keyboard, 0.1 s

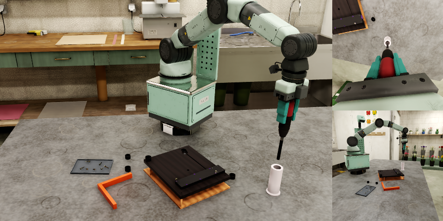R 374 422 906, -1 100 1, 85 0 53, 34. Camera 712, 0 40 92, 100 0 0

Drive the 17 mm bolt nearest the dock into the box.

> a11 r3 w1 e1 x10
